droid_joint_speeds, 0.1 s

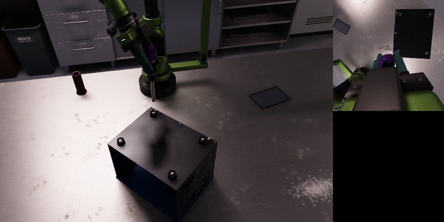R joints 6 -9 -16 101 -3 98 -111, 328 -34 1110, 28 41 -87, 83 -56 0, 34. Camera 1039 -63 1587, -72 7 -69, 13 99 -4

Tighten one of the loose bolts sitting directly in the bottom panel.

[-0.23, 0.59, 0.19, -0.70, -0.01, 0.31, -0.21, 1.00]
